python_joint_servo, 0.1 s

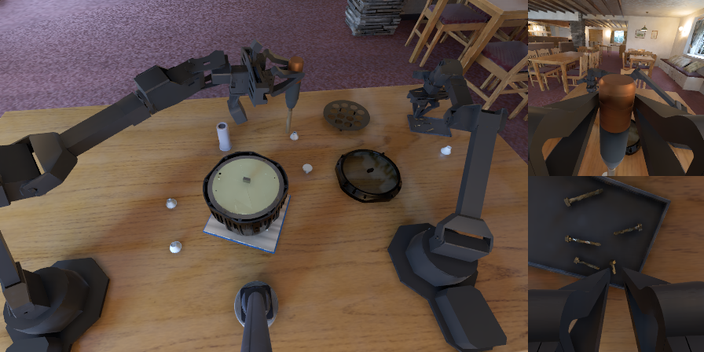R joints -22 58 34 0 88 -24, 602 -690 22, 0 0 -100, -3 100 0, 12. L joints 54 26 59 69 31 111, 366 -122 381, 12 -99 -10, -99 -12 0, 31. Head -6 54. Camera -87 -8 659, 58 -6 -81, -11 -99 0
right.servo_j([-0.386, 1.012, 0.594, 0.000, 1.537, -0.418])
right.gripper.move(0.012)
left.servo_j([0.948, 0.445, 1.029, 1.198, 0.537, 1.939])
left.gripper.move(0.031)
head.move(-0.106, 0.945)

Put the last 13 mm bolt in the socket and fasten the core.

right.servo_j([-0.388, 1.002, 0.637, 0.002, 1.500, -0.433])
left.gripper.move(0.026)
